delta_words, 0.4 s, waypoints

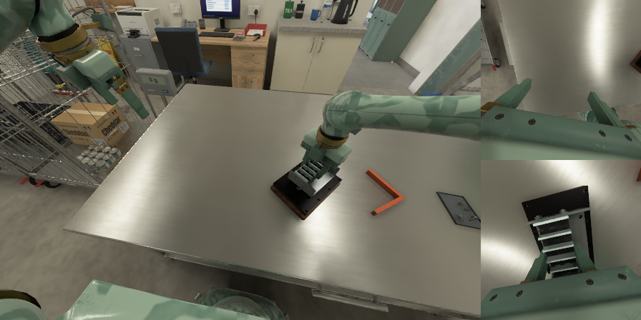R 227 405 303, 0 100 -1, 62 -1 -78, 47. L -278 213 352, 10 98 18, 87 0 -50, 110. Base. Head 10 50. Camera 505, 0 77 64, 100 0 0

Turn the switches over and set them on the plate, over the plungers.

R left 1 away 1 tipaway 0 close 10 L right 0 B500500500
